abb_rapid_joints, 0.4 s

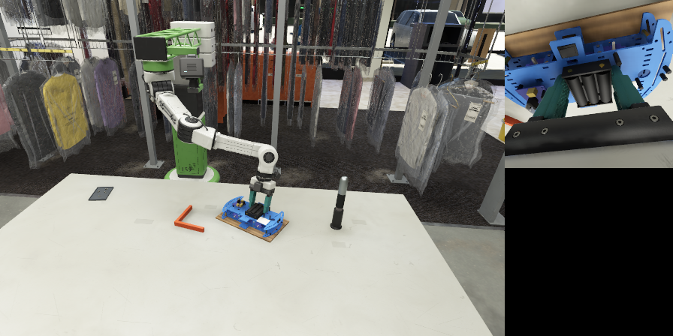R joints -30 78 -99 63 70 -85 126, 742 518 63, 23 -12 -97, 48 88 0, 61. Torso joints 392. Base. Camera 1821 567 810, -88 -6 -46, -8 100 2
MoveAbsJ [-30.5,77.5,-99.1,63.2,70.1,-84.9,126.3], vmax, fine, tool0;
g_MoveTo 60.5;
Set_torso [392.1];
Set_base [0.0,0.0,0.0];

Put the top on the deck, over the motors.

MoveAbsJ [-30.1,77.4,-99.3,63.2,69.9,-84.6,126.0], vmax, fine, tool0;
g_MoveTo 44.8;
